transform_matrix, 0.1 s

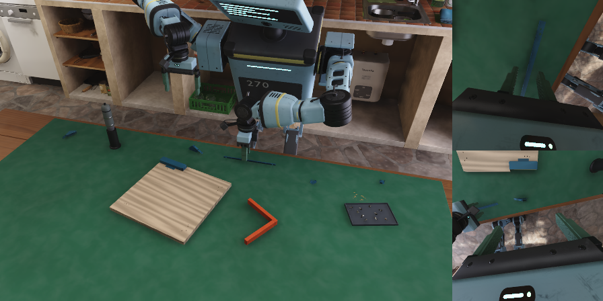R 361 -286 277, 0 0 -100, 0 -100 0, 110. L 373 -36 35, 0 1 -100, -100 -2 0, 38. Base. Camera 1448 209 889, -76 -23 -60, -28 96 -1
right matrix: 1.000 0.000 0.001 0.361 0.000 -1.000 0.001 -0.286 0.001 -0.001 -1.000 0.277; gripper: 0.110
left matrix: 0.022 -1.000 0.002 0.373 -1.000 -0.022 0.005 -0.036 -0.005 -0.002 -1.000 0.035; gripper: 0.038
base: 0.000 0.000 0.000

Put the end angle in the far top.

left matrix: 0.022 -1.000 0.004 0.373 -1.000 -0.022 -0.003 -0.035 0.003 -0.004 -1.000 0.021; gripper: 0.035
